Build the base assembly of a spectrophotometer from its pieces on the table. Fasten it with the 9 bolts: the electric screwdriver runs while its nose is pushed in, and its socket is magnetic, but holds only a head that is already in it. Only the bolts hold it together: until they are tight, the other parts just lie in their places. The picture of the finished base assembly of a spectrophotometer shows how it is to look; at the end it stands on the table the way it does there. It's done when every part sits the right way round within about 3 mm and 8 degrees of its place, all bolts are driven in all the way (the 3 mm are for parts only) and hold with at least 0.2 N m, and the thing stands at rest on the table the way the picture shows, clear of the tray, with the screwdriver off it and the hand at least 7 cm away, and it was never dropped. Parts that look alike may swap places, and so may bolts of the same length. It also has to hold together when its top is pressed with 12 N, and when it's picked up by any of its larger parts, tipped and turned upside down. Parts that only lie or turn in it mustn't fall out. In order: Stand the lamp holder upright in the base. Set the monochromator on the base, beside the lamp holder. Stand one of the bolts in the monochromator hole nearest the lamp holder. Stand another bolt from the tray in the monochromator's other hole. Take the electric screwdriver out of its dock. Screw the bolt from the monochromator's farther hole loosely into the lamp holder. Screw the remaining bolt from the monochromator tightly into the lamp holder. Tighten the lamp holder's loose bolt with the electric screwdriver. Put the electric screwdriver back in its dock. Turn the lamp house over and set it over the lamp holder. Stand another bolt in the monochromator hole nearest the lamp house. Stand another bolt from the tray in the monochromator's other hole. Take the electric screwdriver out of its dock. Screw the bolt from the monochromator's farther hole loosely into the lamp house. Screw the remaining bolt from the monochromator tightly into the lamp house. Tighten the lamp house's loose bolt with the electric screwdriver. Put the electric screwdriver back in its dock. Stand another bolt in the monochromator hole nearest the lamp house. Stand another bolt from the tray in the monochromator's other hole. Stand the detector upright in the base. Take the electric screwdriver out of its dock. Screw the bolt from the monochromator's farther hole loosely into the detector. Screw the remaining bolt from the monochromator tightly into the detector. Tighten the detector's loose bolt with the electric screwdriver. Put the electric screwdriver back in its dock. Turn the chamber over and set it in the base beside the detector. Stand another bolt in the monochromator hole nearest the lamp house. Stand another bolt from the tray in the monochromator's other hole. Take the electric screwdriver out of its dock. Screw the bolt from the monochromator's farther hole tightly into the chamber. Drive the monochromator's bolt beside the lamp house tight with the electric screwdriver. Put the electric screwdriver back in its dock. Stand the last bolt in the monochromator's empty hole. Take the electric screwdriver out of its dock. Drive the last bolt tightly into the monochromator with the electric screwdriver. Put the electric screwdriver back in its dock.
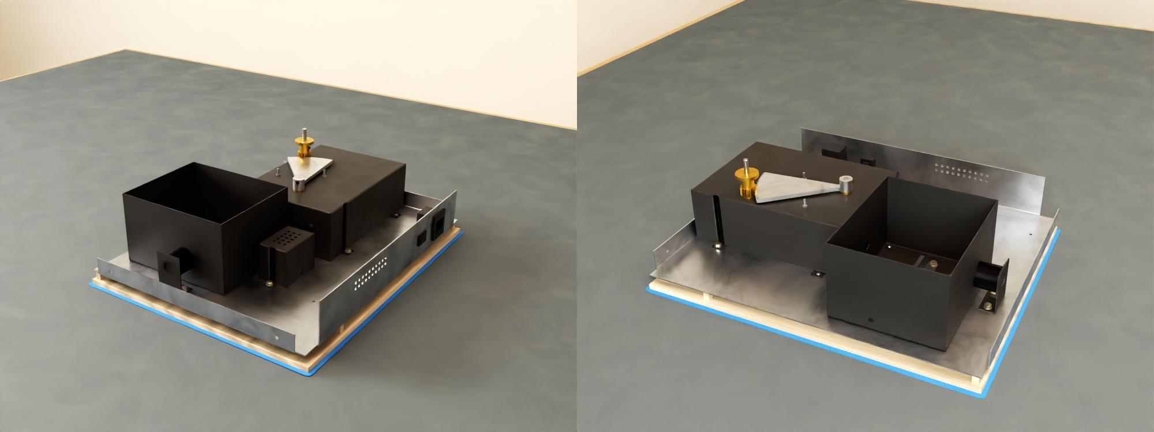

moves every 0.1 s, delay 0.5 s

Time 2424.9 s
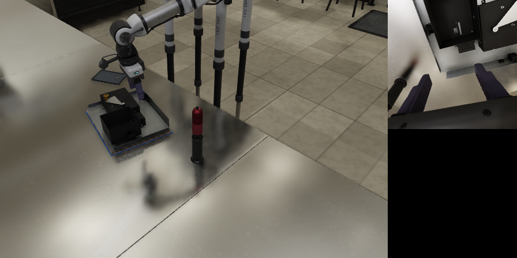C540 R451671498508600506451499587070e521591542

R538486475499501501500
R538488474499501502500
R538490473499501502500
R537492473
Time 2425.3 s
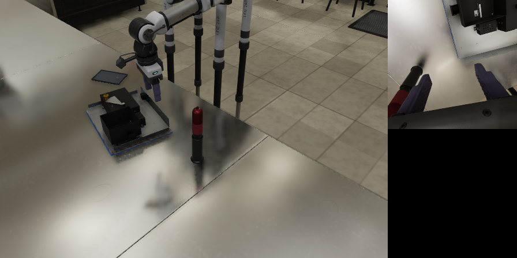C540 R466665488506600505452499588070e529591546

R535494475498501501500
R530497479
R522498485499500501500
R512500491
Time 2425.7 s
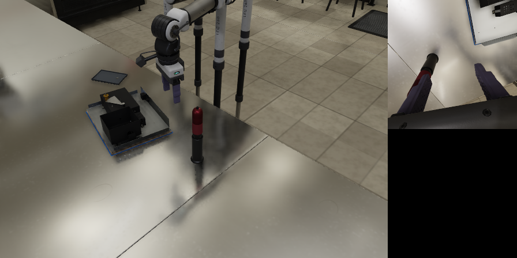C540 R485658475502600502453499588070e533592549

R505500496
hold
hold
hold
